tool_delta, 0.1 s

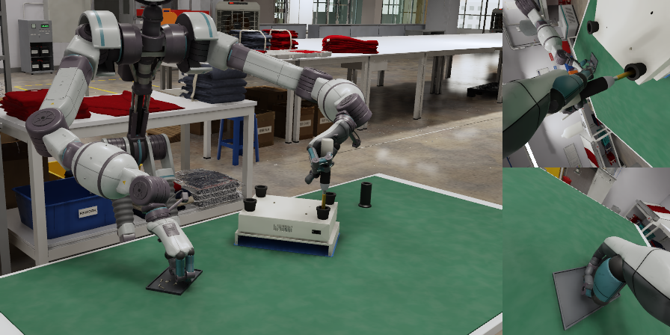R -163 713 1484, 6 100 3, 51 0 -86, 0, tips 24 50 133, 28 67 135, 9 54 87. L 235 454 1659, 12 45 -88, 98 -18 4, 0, tips 84 -118 98, 31 -53 101, 7 -52 91. Base. Camera 715, 1 26 97, 100 -3 0

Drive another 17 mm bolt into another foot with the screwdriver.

R500500501500500500501t500501500i500499500m500501498 L504500503500499500500t499500501i500500494m501498494 B500500500
